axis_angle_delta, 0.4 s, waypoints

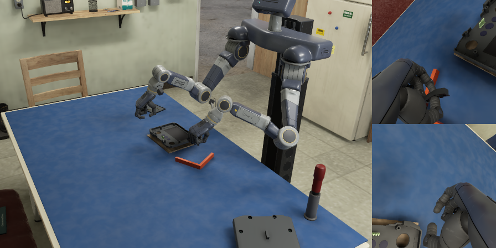R 620 -197 874, -21 -1 -98, 93 -31 -20, 9, tips 18 30 106, 18 64 108, 7 43 74, -10 40 66, -21 39 59. L 507 89 835, -3 -5 -100, -95 30 1, 0, tips 18 -35 106, 19 -54 108, 7 -44 67, -10 -42 59, -22 -41 54. Base. Camera 1356 1382 1728, -46 -76 -45, -86 51 2

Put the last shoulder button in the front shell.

right position: 0.3 0.1 0.7; rotation: -0.28 0.96 -0.01 2.9; gripper: 1.0; thumb: 0.0 0.0 0.0; index: 0.0 0.0 0.0; middle: 0.0 0.0 0.0; ring: 0.0 0.0 0.0; little: -0.1 0.0 0.0
left position: 4.9 -7.1 0.5; rotation: -0.06 0.00 1.00 26.4; gripper: 0.0; thumb: 0.0 -0.4 -0.2; index: 0.1 0.3 -0.1; middle: 0.0 0.0 0.0; ring: 0.0 0.1 0.1; little: 0.0 0.0 0.0
base: 0.0 0.0 0.0
